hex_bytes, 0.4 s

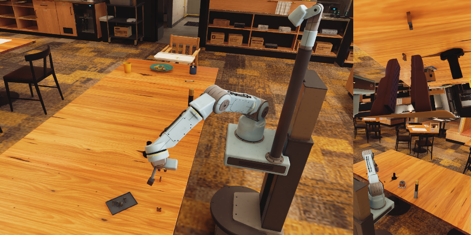R -39 794 920, 6 87 48, -99 0 12, 16. Base. Camera 881, 2 49 87, 100 -4 0

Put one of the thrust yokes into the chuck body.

94283595E86B6EA8B2C6B800800800
